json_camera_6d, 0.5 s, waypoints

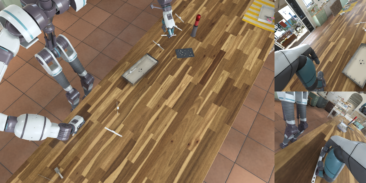R -406 251 1562, 0 51 86, 42 -78 46, 6, tips 24 38 133, 27 74 134, 9 54 89. L 216 -422 1635, 0 51 86, -42 -78 46, 17, tips 24 -32 134, 25 -85 135, 8 -54 93. Base. Camera 1469, 0 -51 -86
{"right": {"position": [-0.406, 0.251, 1.562], "rotation": [-0.906, -0.365, 0.213, 0.423, -0.778, 0.464], "gripper": 0.006, "thumb": [0.024, 0.038, 0.133], "index": [0.027, 0.074, 0.134], "middle": [0.009, 0.054, 0.089]}, "left": {"position": [0.216, -0.422, 1.635], "rotation": [-0.906, 0.363, -0.219, -0.423, -0.779, 0.462], "gripper": 0.017, "thumb": [0.024, -0.032, 0.134], "index": [0.025, -0.085, 0.135], "middle": [0.008, -0.054, 0.093]}, "base": [0.000, 0.000, 0.000]}

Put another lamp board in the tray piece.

{"right": {"position": [-0.407, 0.252, 1.563], "rotation": [-0.906, -0.364, 0.213, 0.422, -0.778, 0.465], "gripper": 0.000, "thumb": [0.024, 0.043, 0.132], "index": [0.027, 0.071, 0.134], "middle": [0.009, 0.054, 0.081]}, "left": {"position": [0.216, -0.422, 1.635], "rotation": [-0.906, 0.362, -0.219, -0.423, -0.780, 0.462], "gripper": 0.018, "thumb": [0.024, -0.032, 0.133], "index": [0.025, -0.085, 0.135], "middle": [0.008, -0.054, 0.093]}, "base": [0.000, 0.000, 0.000]}
